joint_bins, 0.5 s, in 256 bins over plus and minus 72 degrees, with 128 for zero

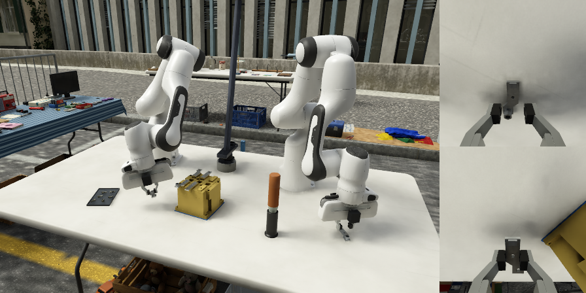R joints -91 -30 123 143 74 36 -60, 457 -158 69, 0 20 -98, -50 85 18, 17. L joints -30 17 -4 155 9 8 -13, 378 586 34, 0 0 -100, -49 87 0, 30. Camera 1435 523 689, -87 -34 -35, -36 93 0

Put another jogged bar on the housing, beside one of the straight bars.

109 130 134 117 150 149 123 24 128 128 128 128 128 128 128 96
